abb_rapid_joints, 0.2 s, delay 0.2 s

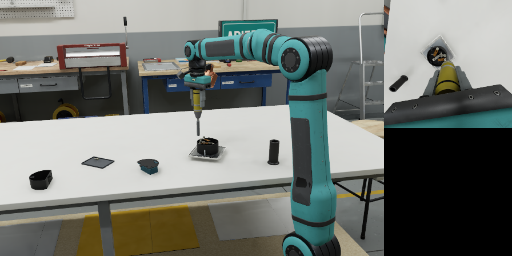R joints -24 3 93 0 83 74, 640 254 226, 0 -1 -100, 77 64 0, 36. Camera -814 509 607, 94 -15 -32, -16 -99 -2
MoveAbsJ [-23.8,3.2,93.4,-0.3,83.2,73.9], vmax, fine, tool0;
g_MoveTo 36.5;

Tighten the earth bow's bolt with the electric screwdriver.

MoveAbsJ [-23.6,2.5,94.6,-0.3,82.8,73.6], vmax, fine, tool0;
g_MoveTo 26.4;
